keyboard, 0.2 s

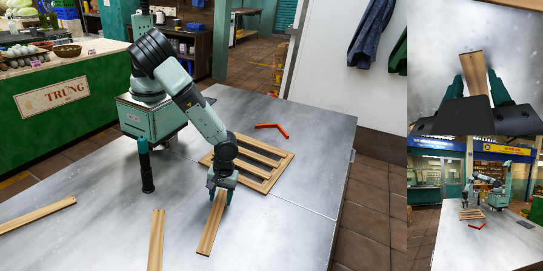R 74 632 599, -1 100 0, 95 1 -30, 49. Camera 649, 1 53 85, 100 -2 0

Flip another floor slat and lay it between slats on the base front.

> x42
